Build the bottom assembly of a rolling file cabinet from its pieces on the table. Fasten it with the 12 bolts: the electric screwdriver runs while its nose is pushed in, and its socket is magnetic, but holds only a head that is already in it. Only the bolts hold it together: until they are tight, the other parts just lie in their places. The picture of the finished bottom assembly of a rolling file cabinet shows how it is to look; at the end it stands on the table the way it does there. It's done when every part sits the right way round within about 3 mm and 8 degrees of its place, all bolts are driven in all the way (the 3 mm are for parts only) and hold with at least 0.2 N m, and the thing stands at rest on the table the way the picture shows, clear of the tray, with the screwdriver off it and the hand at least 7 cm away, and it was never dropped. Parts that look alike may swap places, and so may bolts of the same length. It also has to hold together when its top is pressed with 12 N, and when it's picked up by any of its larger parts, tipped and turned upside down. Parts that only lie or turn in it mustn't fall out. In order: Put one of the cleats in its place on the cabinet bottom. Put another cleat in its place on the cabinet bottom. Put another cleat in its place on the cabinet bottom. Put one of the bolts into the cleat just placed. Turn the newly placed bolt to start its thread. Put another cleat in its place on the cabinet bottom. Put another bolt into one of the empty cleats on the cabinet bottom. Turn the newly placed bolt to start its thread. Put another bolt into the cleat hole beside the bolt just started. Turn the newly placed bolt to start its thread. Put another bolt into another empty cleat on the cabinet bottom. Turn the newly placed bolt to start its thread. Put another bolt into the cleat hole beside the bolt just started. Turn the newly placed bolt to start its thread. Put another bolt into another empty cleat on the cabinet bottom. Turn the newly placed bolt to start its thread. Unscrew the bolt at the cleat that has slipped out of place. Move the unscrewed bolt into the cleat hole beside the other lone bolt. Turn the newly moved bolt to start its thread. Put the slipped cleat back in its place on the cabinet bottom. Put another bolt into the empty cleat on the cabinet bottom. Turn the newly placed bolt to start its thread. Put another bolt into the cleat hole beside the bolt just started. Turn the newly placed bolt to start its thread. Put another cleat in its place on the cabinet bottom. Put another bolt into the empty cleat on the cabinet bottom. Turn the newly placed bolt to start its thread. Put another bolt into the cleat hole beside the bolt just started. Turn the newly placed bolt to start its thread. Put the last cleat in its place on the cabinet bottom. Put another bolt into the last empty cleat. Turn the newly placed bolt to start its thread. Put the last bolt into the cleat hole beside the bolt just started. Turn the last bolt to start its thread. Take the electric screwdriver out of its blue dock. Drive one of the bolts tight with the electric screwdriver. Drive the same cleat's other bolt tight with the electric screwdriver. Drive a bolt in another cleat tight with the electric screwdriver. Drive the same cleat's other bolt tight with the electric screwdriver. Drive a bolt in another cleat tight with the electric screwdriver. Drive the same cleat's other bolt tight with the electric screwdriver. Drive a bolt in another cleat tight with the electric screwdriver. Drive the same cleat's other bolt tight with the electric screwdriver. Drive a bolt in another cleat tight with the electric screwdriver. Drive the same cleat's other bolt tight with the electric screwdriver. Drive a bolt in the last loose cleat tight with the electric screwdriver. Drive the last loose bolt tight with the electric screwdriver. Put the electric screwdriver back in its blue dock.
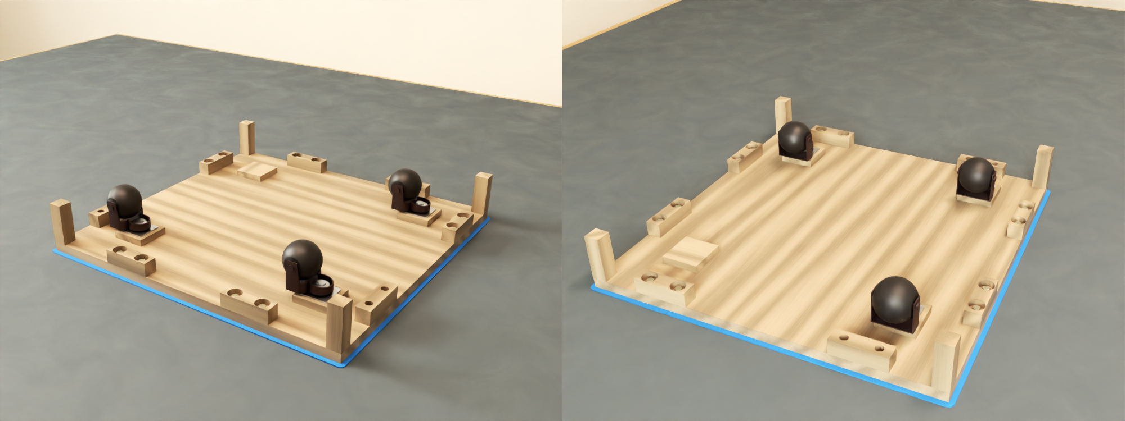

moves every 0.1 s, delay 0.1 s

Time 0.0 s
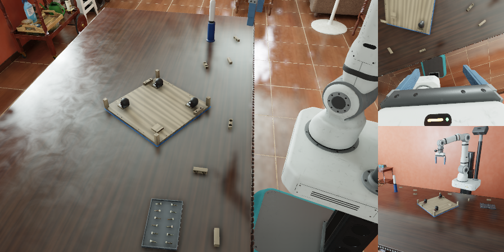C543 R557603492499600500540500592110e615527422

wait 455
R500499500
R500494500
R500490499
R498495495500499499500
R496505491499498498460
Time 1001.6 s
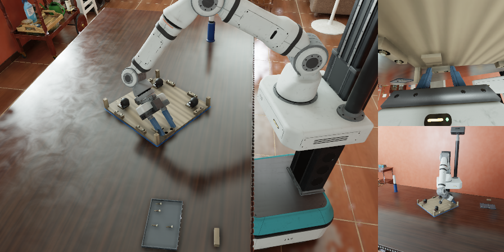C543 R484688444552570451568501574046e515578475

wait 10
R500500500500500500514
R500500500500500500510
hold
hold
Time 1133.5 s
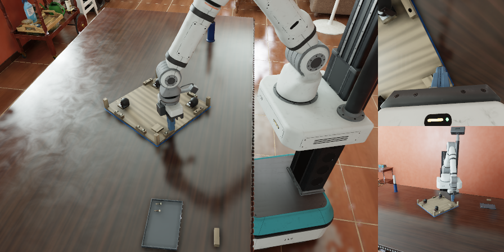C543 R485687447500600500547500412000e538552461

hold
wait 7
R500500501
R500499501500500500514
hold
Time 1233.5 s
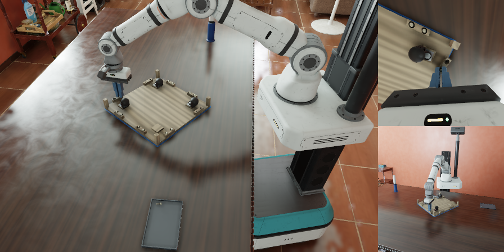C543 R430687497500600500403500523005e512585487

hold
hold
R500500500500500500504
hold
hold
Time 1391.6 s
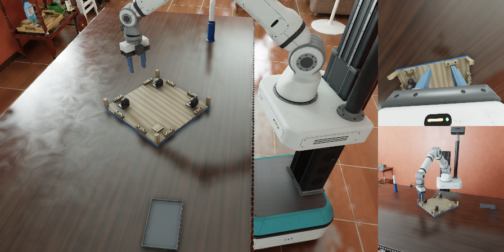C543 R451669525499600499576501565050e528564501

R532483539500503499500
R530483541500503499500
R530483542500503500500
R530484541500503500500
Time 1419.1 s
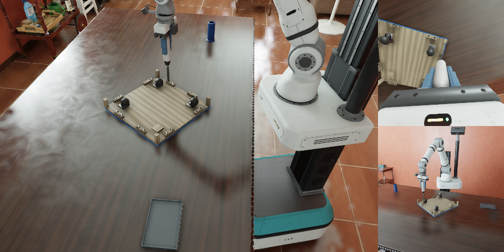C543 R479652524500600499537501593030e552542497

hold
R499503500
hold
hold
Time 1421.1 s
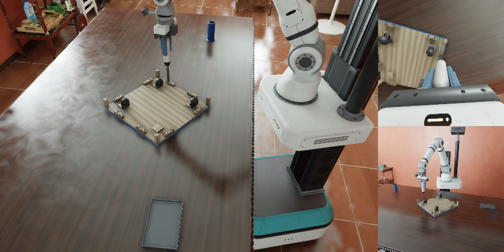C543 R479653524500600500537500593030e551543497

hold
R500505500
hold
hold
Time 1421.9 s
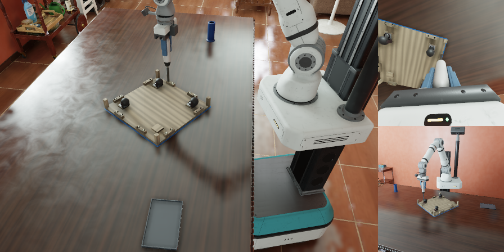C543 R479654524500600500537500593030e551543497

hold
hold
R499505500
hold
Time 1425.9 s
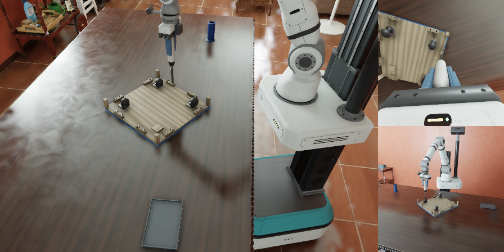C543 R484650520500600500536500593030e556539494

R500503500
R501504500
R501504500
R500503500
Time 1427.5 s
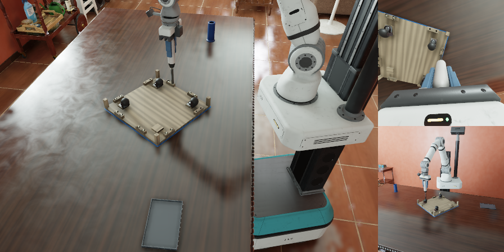C543 R484653520500600500536500593030e555540494

R500505500
hold
hold
hold
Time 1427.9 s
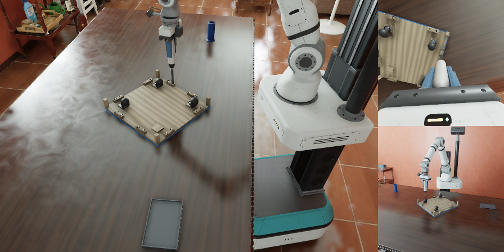C543 R484653520500600500536500593030e555540494

R500505500
hold
hold
hold
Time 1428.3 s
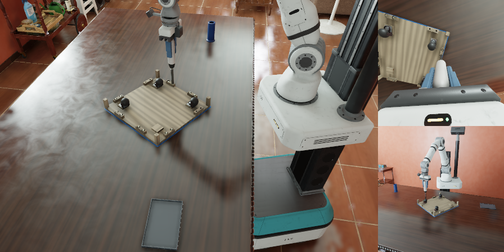C543 R484653520500600500536500593030e555540494

hold
hold
R500505500
hold
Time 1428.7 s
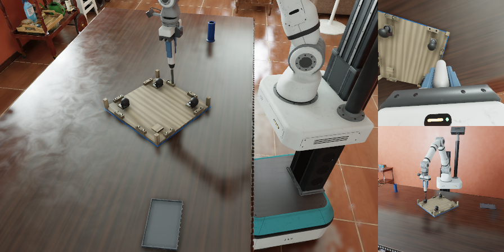C543 R484653520500600500536500593030e555540494

hold
hold
hold
hold
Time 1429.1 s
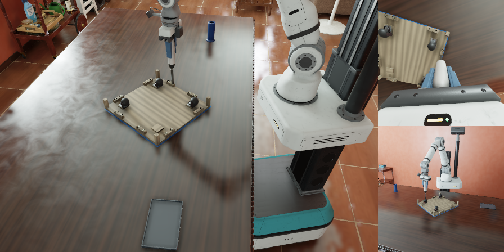C543 R484653520500600500536500593030e555540494

hold
R500505500
hold
hold
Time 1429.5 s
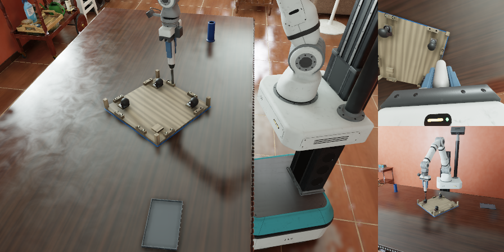C543 R484653520500600500536500593030e555540494

hold
hold
hold
hold
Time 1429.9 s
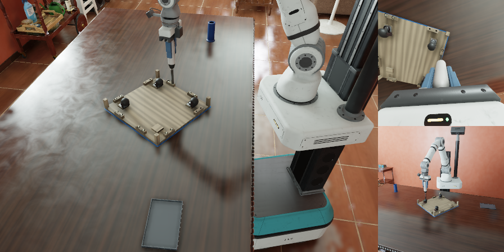C543 R484653520500600500536500593030e555540494

R500505500
hold
hold
hold
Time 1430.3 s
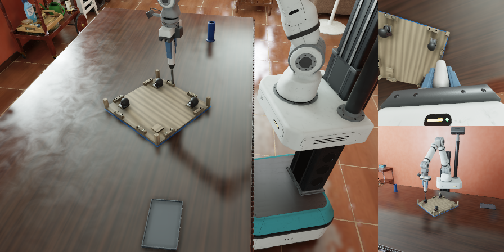C543 R484654520500600500536500593030e555540494

hold
hold
hold
R500505500
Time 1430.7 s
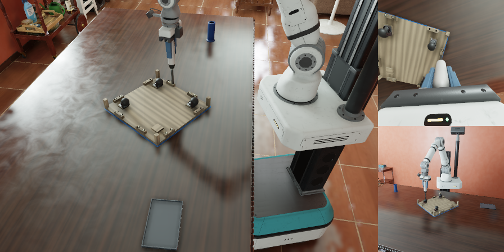C543 R484654520500600500536500593030e555540495

hold
hold
hold
hold
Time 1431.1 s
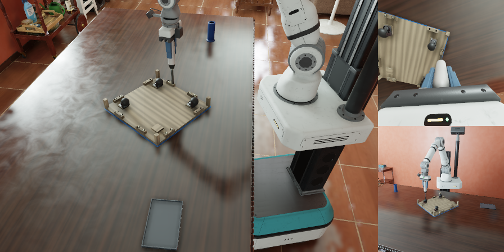C543 R484654520500600500536500593030e555540495

hold
hold
hold
hold
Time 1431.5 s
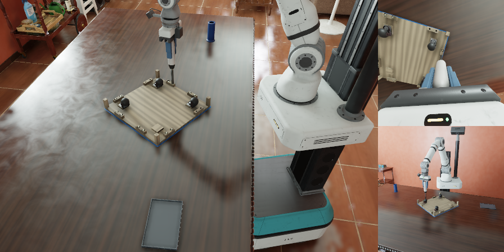C543 R484654520500600500536500593030e555540495

hold
hold
R500505500
hold
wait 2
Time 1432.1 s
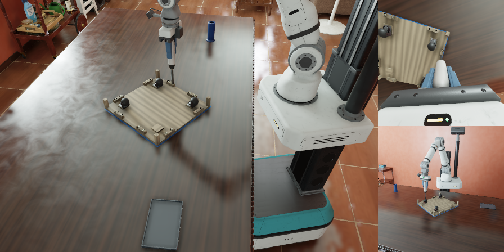C543 R484654520500600500536500593030e555540495

hold
hold
hold
hold
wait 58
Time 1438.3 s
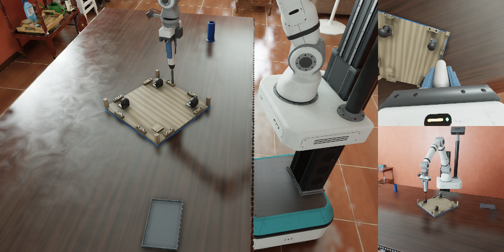C543 R484654520500600500536500593030e555540495

hold
hold
hold
hold
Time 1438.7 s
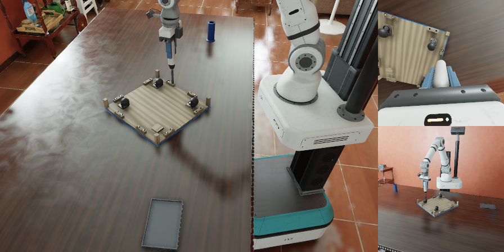C543 R484654520500600500536500593030e555540495

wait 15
R500504500
R500499500
R500493500
R500488500
R500483499
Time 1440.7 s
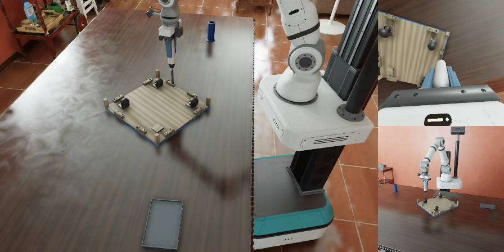C543 R484652520500600500536500593030e556540494

R498483490
R493489479
R486494470
R479497466
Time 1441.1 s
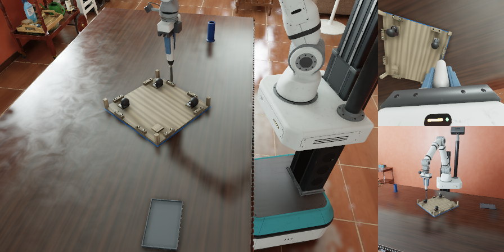C543 R483647516500600500536500593030e558538492

R466498470
R454499477
R448500485
R447499489
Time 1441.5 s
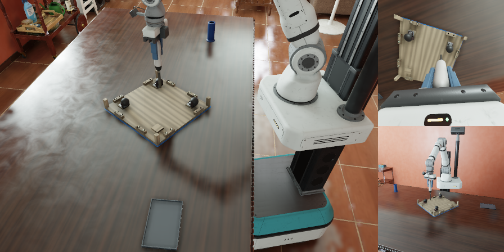C543 R469646503500600500536500593030e549543488

R449499491
R452501493
R457502494
R463501494
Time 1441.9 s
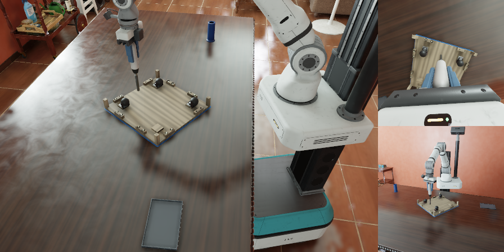C543 R445647499500600500536500593030e530558487

R470501496
R477502497
R485504498
R492505498
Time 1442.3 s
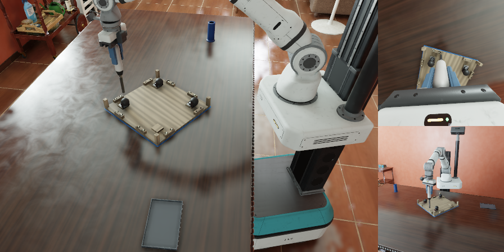C543 R433648497500600499536500593030e522568487

R497503500
R499500500
hold
hold
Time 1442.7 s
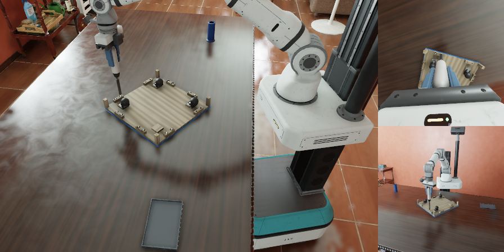C543 R431649497500600499536501593030e521569487

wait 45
R501500500
R501502500
R500503500
R500503500
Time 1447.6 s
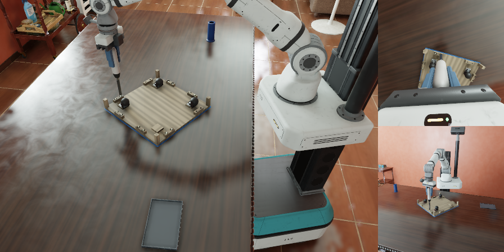C543 R432650496500600499536501593030e521569487

R500503500
R500502500
R500503500
R500504500
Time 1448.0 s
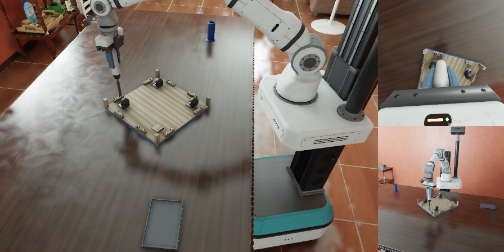C543 R431651496500600499536501593030e521569487

R501505500
hold
R500504501
R500504501
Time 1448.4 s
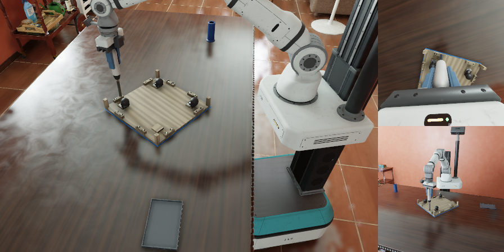C543 R431652496499600499536501593030e521569487

R500504500
R500504500
R500505500
hold
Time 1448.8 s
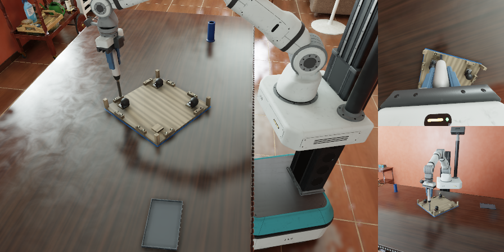C543 R431652496499600499536501593030e520570487

hold
hold
hold
hold
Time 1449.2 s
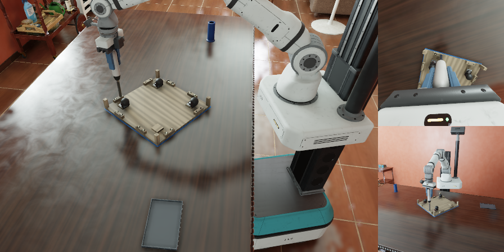C543 R431652496499600499536501593030e520570487

hold
hold
hold
hold
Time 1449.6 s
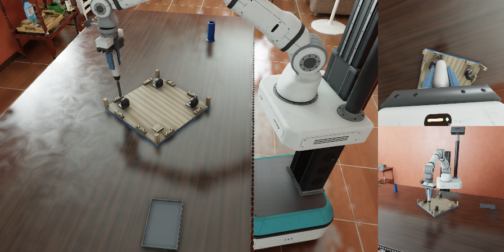C543 R431652496500600499536501593030e520570487

R500505500
hold
hold
R501505500
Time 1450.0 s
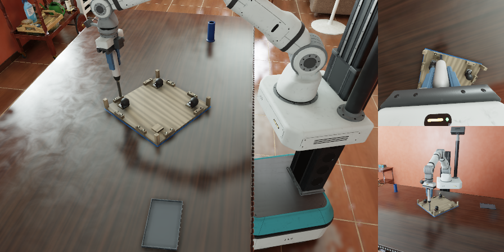C543 R431653496500600499536501593030e520570487

hold
R500505501
hold
hold
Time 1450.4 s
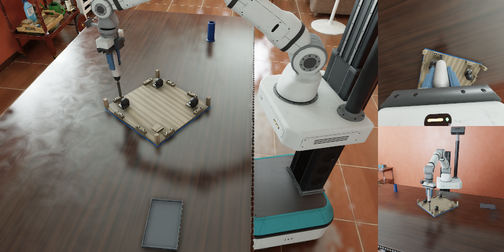C543 R431653497499600499536501593030e520570487

R500505500
hold
hold
R500506500
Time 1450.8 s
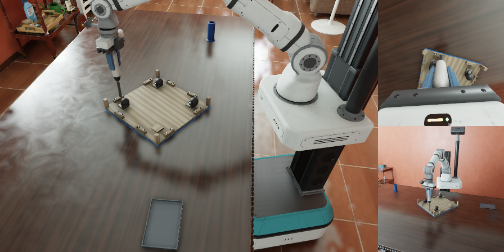C543 R431653496500600499536501593030e520570487

hold
hold
hold
hold
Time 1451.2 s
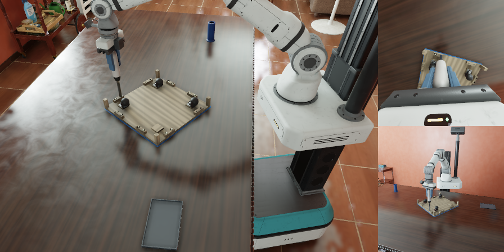C543 R431653496499600499536501593030e520570487

hold
hold
hold
R500506501
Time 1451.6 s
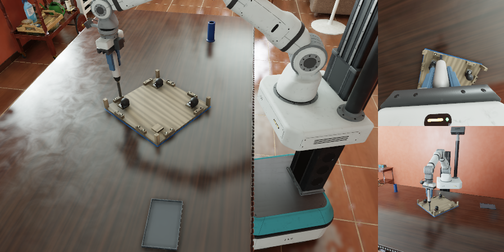C543 R431653496500600499536501593030e520570487

hold
hold
hold
hold
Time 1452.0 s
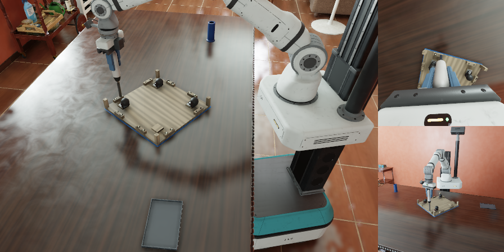C543 R431654497500600499536501593030e520570487

hold
hold
R500506500
hold
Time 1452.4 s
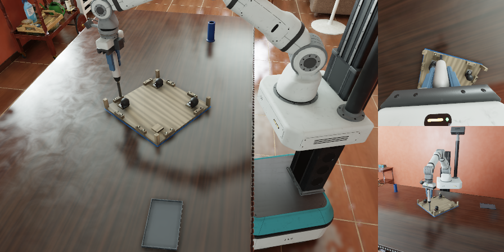C543 R431654497500600499536501593030e520570487

hold
hold
hold
hold
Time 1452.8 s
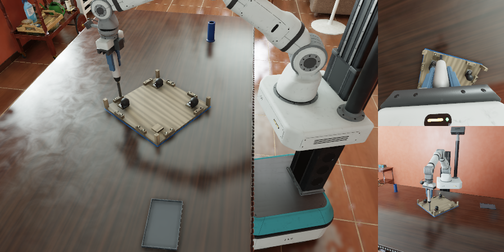C543 R431654496500600499536501593030e520570487

hold
hold
hold
R500506500
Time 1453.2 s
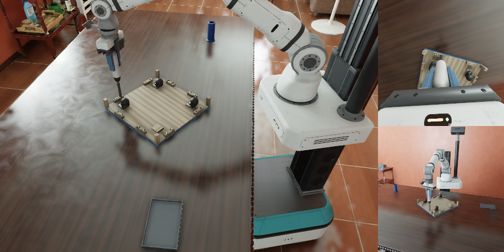C543 R431654496499600499536501593030e520570487

hold
hold
hold
hold
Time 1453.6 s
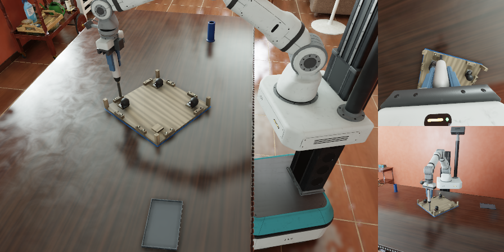C543 R431654496499600499536501593030e520570487

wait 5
R500505501
R500501501
R500495500
R499491499
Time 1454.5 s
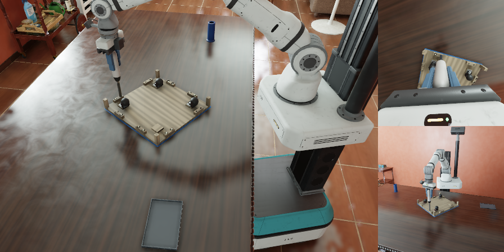C543 R431653497500600499536501593030e520570487

R498489496
R493488492
R490495488
R490500490
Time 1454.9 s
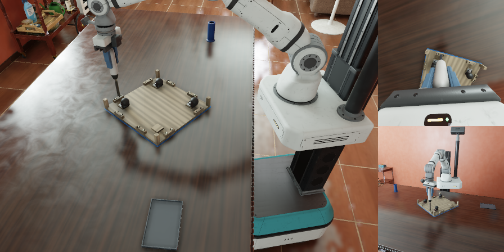C543 R429650493500600500536500593030e519572485

R494500493
R498499497
hold
hold
